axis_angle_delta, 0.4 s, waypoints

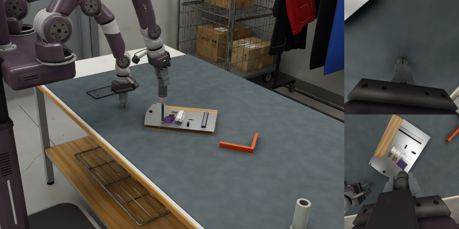R 483 -220 210, 27 -2 -96, -8 -100 0, 36. L 437 35 13, 0 6 -100, -100 6 1, 2. Base. Camera -435 -1485 845, 54 71 -45, 80 -60 2

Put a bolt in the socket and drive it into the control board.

right position: -0.2 -0.1 -0.2; rotation: -0.19 0.98 -0.01 0.8; gripper: 2.7
left position: 0.0 0.0 0.0; gripper: 0.0
base: 0.0 0.0 0.0
